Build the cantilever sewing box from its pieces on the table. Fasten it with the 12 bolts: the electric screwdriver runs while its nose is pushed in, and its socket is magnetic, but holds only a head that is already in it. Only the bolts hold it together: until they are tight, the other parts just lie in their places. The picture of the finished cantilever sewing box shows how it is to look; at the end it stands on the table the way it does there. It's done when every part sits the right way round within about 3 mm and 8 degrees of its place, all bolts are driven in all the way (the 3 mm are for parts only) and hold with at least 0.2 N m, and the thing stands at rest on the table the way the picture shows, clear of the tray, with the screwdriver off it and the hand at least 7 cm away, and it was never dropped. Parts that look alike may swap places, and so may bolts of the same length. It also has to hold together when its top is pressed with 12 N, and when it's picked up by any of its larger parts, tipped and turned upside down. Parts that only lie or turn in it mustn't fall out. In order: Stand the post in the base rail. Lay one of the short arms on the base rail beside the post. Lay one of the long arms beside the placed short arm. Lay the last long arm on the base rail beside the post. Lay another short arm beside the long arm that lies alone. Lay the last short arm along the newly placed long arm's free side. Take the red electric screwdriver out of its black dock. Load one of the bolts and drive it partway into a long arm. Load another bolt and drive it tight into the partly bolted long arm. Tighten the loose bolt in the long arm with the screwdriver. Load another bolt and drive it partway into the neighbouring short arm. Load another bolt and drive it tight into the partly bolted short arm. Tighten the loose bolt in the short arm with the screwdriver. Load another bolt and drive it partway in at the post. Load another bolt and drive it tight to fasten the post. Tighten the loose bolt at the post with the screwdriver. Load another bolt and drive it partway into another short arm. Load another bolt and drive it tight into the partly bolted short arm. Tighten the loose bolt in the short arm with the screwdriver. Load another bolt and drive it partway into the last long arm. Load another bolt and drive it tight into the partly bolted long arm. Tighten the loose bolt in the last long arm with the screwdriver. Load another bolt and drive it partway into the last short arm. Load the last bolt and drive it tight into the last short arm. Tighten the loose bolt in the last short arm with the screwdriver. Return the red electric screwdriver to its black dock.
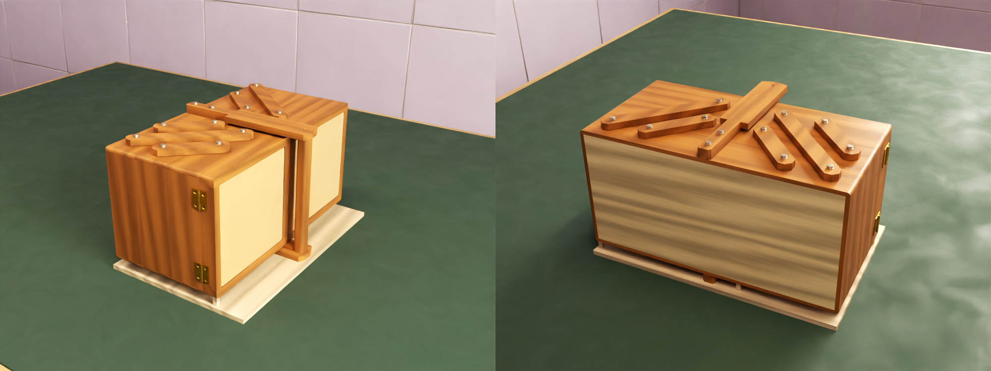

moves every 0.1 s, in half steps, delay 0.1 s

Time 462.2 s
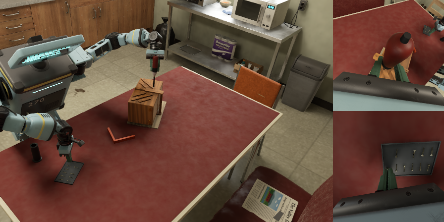C536 R397788521506600500502500400002e340693483 L501719653504571429400500494033e428701715

R575452545504498450500e502482505 L503502503
R581456552502498449500 L504502501
R584460555502498449500
R581468556504498450500 L501502498
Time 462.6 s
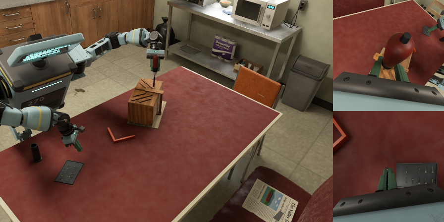C536 R412776530540592502503501400002e339689484 L501719653504571429400499494033e428699715

R582466554504498450500 L499502497
R585464551504498450500 L497502497
R588460550502500449500 L498502499500500500500
R583456553502500449500
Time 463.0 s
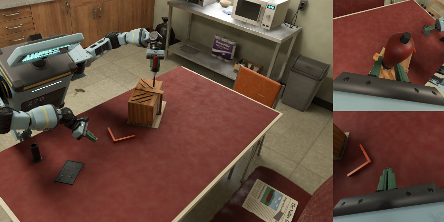C536 R430768542570571505506502400002e345699485 L501719653504571429400500494033e428700715

R580454554503500448500 L500504500
R579452551503500448500 L500508500
R573446545503500448500 L500510500
R557438536501500451500
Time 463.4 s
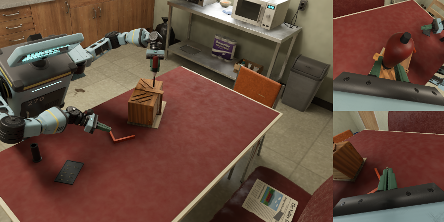C536 R448758554591540507507501400002e353715490 L501719653504570429400500494033e428700715

R541438528501500458500 L500508500
R520450514501500475500
R506468502500500489500
R501484498 L501508498
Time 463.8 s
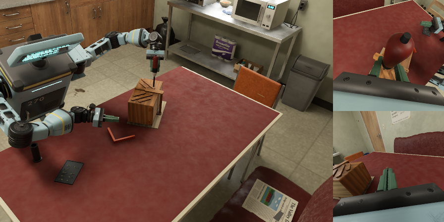C536 R457745560599512507507500400002e357725495 L501720653504570429400500494033e427700715

L503508499
hold
hold
hold
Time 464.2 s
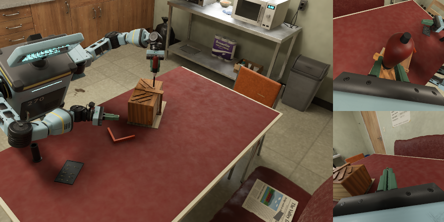C536 R457743560599510507507500400002e357724495 L501720653504570429400499494033e428700715

hold
hold
hold
L501508498
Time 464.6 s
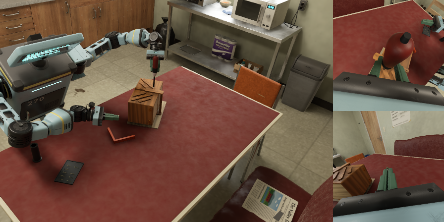C536 R457743560599511507507500400002e357724495 L501720653504570429400499494033e428700715

L499506497
L498502499
L500498500
hold
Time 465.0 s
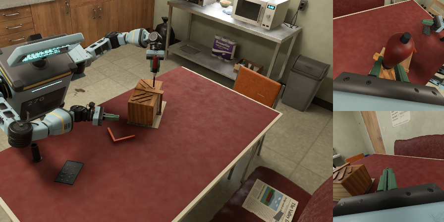C536 R457743560599511507507500400002e357724495 L501720653504570429400500494033e427700715

hold
hold
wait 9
L498506499
L498508499
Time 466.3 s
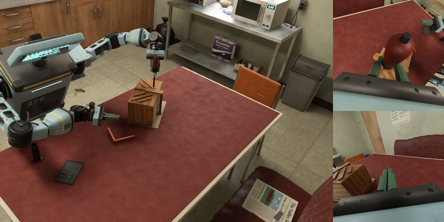C536 R457743560599511507507500400002e357724495 L501720653504570429400500494033e428700715

L499508497
L501508498
L501508498
hold
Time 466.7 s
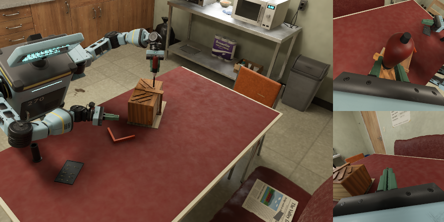C536 R457743560599511507507500400002e357724495 L501720653504570429400500494033e427699715

L499508497
hold
L501508498
hold
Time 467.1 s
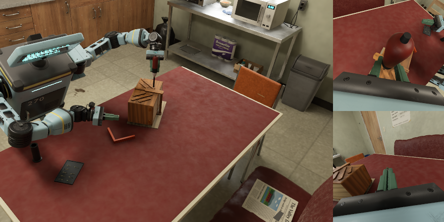C536 R457743560599511507507500400002e357724495 L501720653504570429400500494033e427699715

hold
hold
L501508498
hold
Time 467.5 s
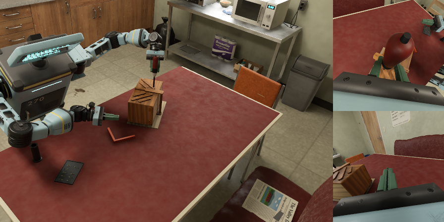C536 R457743560599511507507500400002e357724495 L501720653504570429400500494033e427700715

hold
hold
L501508498
hold
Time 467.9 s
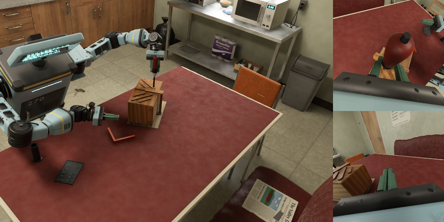C536 R457743560599511507507500400002e357724495 L501721653504570429400500494033e427700715

hold
hold
hold
hold
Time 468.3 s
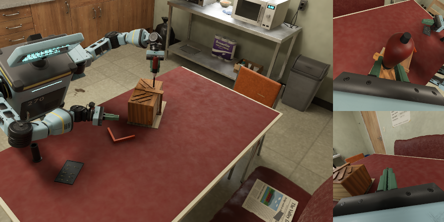C536 R457743560599511507507500400002e357724495 L501721653504570429400500494033e427700715

hold
L501508498
L501510498
hold
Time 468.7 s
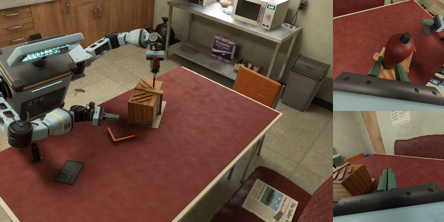C536 R457743560599511507507500400002e357724495 L501721653504570429400500494033e427700715

hold
hold
hold
hold
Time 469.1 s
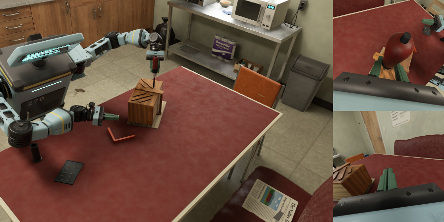C536 R457743560599511507507500400002e357724495 L501721653504570429400499494033e427700715

hold
L501508498
hold
hold
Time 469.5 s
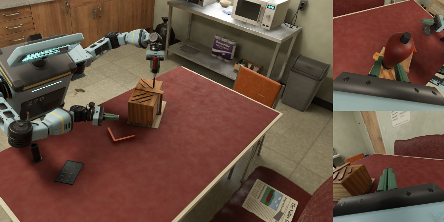C536 R457743560599511507507500400002e357724495 L501721653504570429400499494033e427700715

hold
hold
L502506501
hold
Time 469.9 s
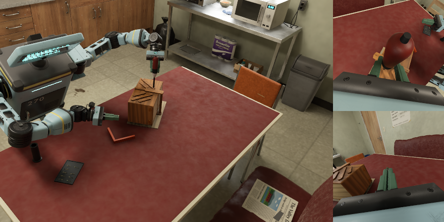C536 R457743560599511507507500400002e357724495 L501721653504570429400499494033e427700715

hold
L501506498
hold
hold
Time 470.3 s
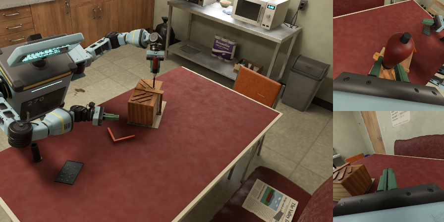C536 R457743560599511507507500400002e357724495 L501721653504570429400499494033e427700715

L498508499
hold
L500506500
hold
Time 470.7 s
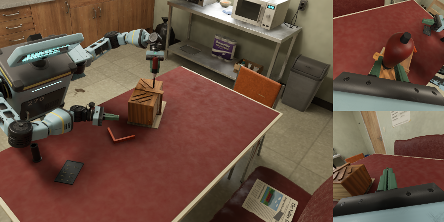C536 R457743560599511507507500400002e357724495 L501721653504570429400500494033e427699715

hold
hold
hold
L501506498
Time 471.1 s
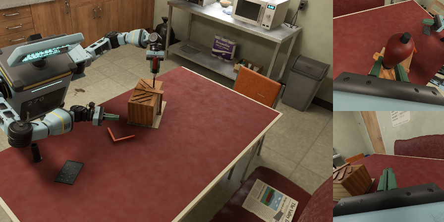C536 R457743560599511507507500400002e357724495 L501721653504570429400500494033e427700715

hold
hold
hold
hold
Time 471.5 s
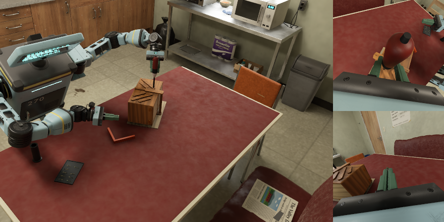C536 R457743560599511507507500400002e357724495 L501721653504570429400499494033e427700715

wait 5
L500498500
L500486500
L499474504e506508496
L494458511
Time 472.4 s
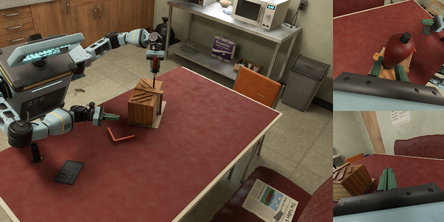C536 R457743560599511507507500400002e357724495 L501721653504570429400499494033e428700715

L475458531
L459464551
L449476568
L446490574
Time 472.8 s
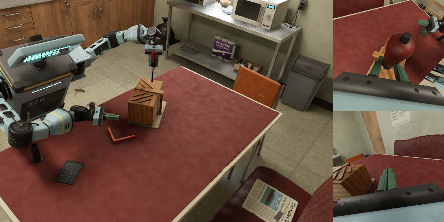C536 R457743560599511507507500400002e357724495 L496713660504571430400499494033e424699717

L450506569
L453518561
L466522545
L479522526
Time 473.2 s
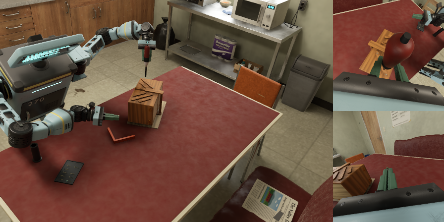C536 R457743560599511507507500400002e357724495 L485713675504571429400499494033e410697723

L489520511
L495514502
L497508501
hold
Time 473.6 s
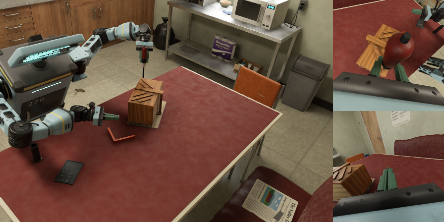C536 R457743560599511507507500400002e357724495 L482718678504571429400499494033e406698724

L498502499
L498504499
L500504500
L500502500
